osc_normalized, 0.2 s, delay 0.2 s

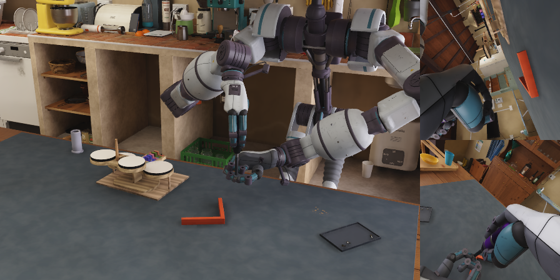R 768 -43 1021, -1 1 -100, 94 34 -1, 25, tips 22 36 153, 34 80 154, 9 82 154. L 776 -44 888, 99 0 -13, -3 98 -20, 0, tips 23 -50 133, 28 -66 135, 9 -54 84. Base. Camera 2017 472 1547, -84 -41 -37, -44 90 0

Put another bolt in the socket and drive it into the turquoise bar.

[0.004, -0.005, -0.016, 0.000, 0.000, 0.000, 0.83, 0.000, 0.000, 0.000, 0.001, 0.010, 0.001, 0.000, 0.000, 0.000, 0.000, 0.000, 0.000, 0.000, 0.000, 0.000, 1.00, 0.000, 0.000, 0.000, 0.000, 0.000, 0.000, 0.000, 0.000, 0.000, 0.000, 0.000, 0.000]
